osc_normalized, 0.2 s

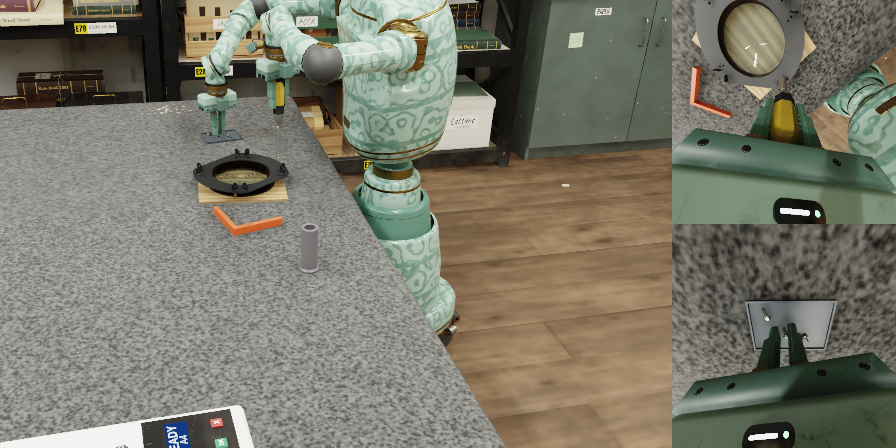R 503 -215 25, 0 1 -100, -93 -36 0, 12. L 387 128 232, -1 1 -100, -88 -47 0, 29. Base. Camera 816 2150 975, -25 -84 -47, -96 27 4

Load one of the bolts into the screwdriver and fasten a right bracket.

[0.000, 0.000, 0.000, 0.000, 0.000, 0.000, 0.78, 0.000, 0.000, 0.000, 0.000, 0.000, 0.000, 0.65, 0.000, 0.000, 0.000]
